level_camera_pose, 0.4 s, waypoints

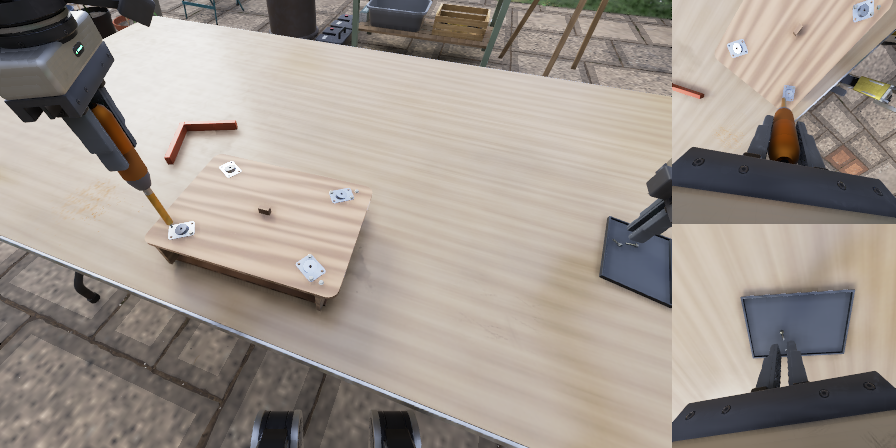R 500 398 297, 0 100 0, -40 0 -92, 10. L -253 223 285, 1 100 0, 18 0 -98, 30. Base. Head 0 52. Camera 437, 0 79 62, 100 0 0
R625599324500600500460500408010 L437556321501600500518500402030 B500500500 E500500

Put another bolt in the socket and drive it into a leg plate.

L436556321501600500518500402000 E499500
